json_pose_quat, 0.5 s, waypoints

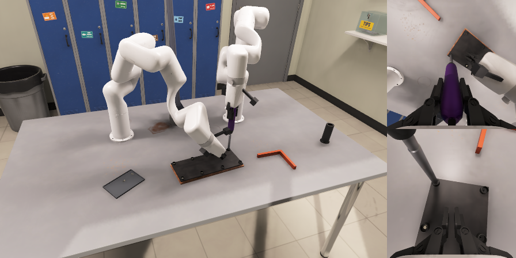R 414 91 44, -16 59 -79, 97 26 0, 10. L 361 157 227, 1 0 -100, 64 -77 0, 30. Camera 1318 -363 816, -80 28 -54, 32 95 2
{"right": {"position": [0.414, 0.091, 0.044], "rotation": [0.259, -0.576, -0.750, -0.198], "gripper": 0.010}, "left": {"position": [0.361, 0.157, 0.227], "rotation": [0.001, 0.941, 0.339, 0.003], "gripper": 0.030}}

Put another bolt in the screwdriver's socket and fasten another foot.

{"right": {"position": [0.414, 0.091, 0.042]}, "left": {"position": [0.360, 0.157, 0.223], "gripper": 0.000}}
